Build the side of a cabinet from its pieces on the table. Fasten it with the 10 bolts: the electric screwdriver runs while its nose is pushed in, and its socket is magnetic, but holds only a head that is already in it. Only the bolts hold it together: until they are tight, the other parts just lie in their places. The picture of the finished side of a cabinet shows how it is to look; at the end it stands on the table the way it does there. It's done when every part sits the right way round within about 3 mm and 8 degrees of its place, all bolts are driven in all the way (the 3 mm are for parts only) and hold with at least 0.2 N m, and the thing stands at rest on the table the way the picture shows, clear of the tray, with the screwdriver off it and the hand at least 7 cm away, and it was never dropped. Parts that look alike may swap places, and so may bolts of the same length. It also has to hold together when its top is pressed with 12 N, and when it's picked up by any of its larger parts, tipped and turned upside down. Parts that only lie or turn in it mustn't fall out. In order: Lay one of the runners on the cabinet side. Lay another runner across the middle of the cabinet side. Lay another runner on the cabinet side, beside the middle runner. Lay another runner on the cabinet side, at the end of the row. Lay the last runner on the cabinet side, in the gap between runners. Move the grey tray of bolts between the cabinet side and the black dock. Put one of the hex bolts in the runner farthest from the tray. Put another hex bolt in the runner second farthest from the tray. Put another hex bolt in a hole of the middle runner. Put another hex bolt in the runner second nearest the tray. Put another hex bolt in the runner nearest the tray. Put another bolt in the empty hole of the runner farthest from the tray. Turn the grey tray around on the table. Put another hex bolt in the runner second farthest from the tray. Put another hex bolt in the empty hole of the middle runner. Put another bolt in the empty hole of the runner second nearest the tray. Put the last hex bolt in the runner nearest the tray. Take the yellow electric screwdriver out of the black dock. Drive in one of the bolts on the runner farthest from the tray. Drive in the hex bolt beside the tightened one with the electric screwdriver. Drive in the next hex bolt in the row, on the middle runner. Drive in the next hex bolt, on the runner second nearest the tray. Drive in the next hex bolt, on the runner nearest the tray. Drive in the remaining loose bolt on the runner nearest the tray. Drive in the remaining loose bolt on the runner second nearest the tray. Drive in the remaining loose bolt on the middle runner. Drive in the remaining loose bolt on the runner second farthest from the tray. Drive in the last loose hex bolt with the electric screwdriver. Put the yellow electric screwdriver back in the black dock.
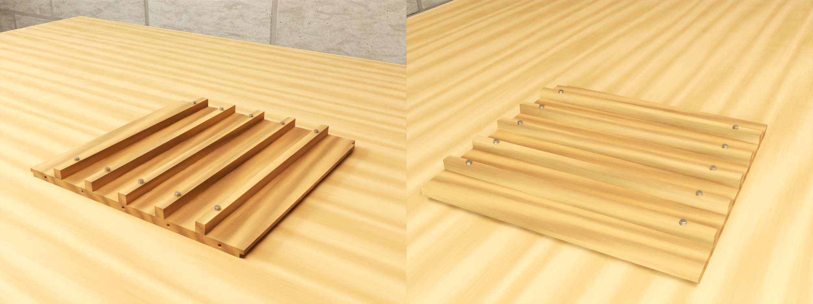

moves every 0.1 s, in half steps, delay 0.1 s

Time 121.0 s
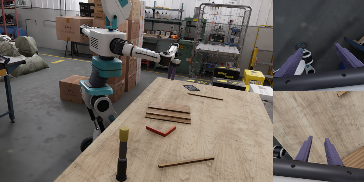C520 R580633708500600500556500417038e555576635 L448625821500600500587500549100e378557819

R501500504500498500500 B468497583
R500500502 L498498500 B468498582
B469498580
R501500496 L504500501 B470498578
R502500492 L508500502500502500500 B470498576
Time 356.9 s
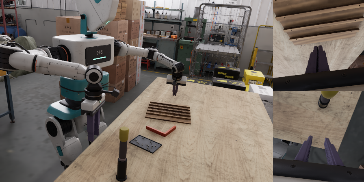C520 R466625452499600500477500403038e392546447 L580639631510586550402501518002e534574661

L567530487
L575538486
L573542486e522512441
L560542487
L543540491
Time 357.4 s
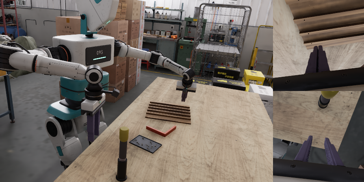C520 R466625452499600500477500403038e392546447 L598649628508586550402499517002e539578648

L526536496
L513528499
L502518499
hold
hold
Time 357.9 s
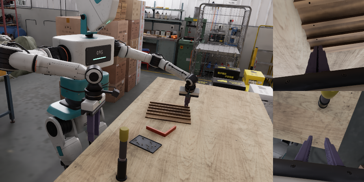C520 R466625452499600500477500403038e392546447 L602656626510586550402501518002e540581641

hold
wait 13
L501500504
L504502511
L504504517
L503508521500500502500
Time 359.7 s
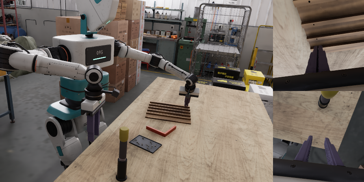C520 R466625452499600500477500403038e392546447 L603656628510586550402501518002e540581642

L502510517
L503510507
L500508500
hold
hold
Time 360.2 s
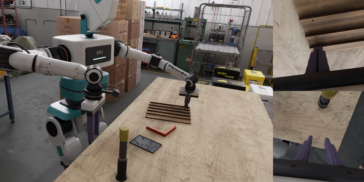C520 R466625452499600500477500403038e392546447 L603658631509587549402500518002e540582643

hold
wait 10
L500504500
L500508500
L500508500
L502504500
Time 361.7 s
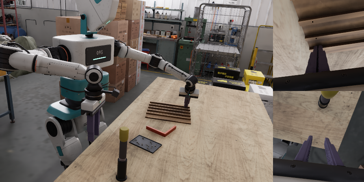C520 R466625452499600500477500403038e392546447 L603660631509586549402500518002e540582642

L502502500
hold
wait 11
L500500500500500500514
L500500500500500500511
hold
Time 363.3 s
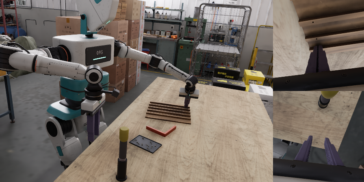C520 R466625452499600500477500403038e392546447 L603660631509586549402500518002e540583642

hold
hold
hold
hold
hold
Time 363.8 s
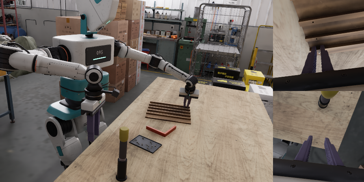C520 R466625452499600500477500403038e392546447 L603660631509586549402500518013e540583642

hold
hold
hold
hold
hold
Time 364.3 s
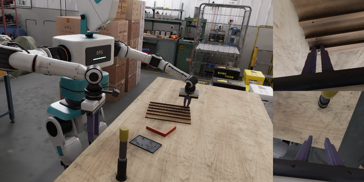C520 R466625452499600500477500403038e392546447 L603660631509586549402500518013e540583642

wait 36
L499492498
L497484493
L495474485
L489468475496498499500
L478470460490496500500
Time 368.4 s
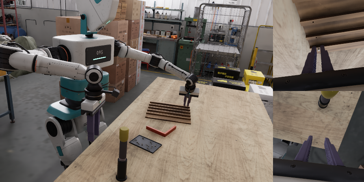C520 R466625452499600500477500403038e392546447 L603656628509587549402500518013e540581642

L469474446484496500500
L461484429477494501500
L452492415471492500500e497496514
L447498408469490499500
L445498407469490499500
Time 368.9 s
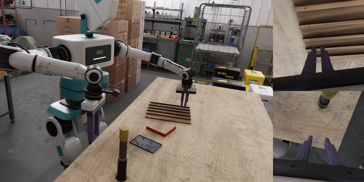C520 R466625452499600500477500403038e392545447 L594651612508594534401504513013e539580646

L444498405467490501500
L442496403467492501500
L442498405467492501500e496508509
L442498405467490499500
L442498406467490499500
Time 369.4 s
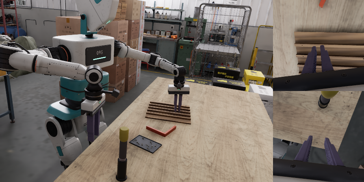C520 R466625452499600500477500403038e392546447 L577650584508600502400508502013e538582649

L442500406465492500500
L444500405465492500500
L446500405467492501500
L448500404467492499500e496520491
L448500404467492499500
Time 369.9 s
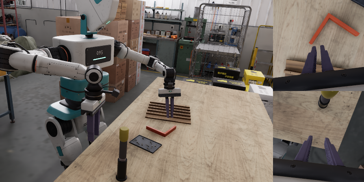C520 R466625452499600500477500403038e392546447 L562650558510596472401508490013e536587649

L448500404467492499500
L446500403466492498500
L445500407466490498500
L445502409467490499500
L445502407467492499500
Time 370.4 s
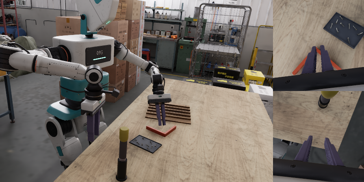C520 R466625452499600500477500403038e392546447 L547650531516582446402505479013e534596644

L447502410467492499500
L454508424471494500500
L464518440478494499500e473546473
L476528460486496499500
L485534478492498498500
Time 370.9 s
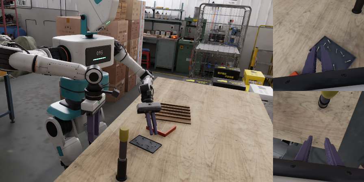C520 R466625452499600500477500403038e392546447 L535653511521566428404500472013e527611634

L494534492
L496528499498500500500
L498516500
hold
hold
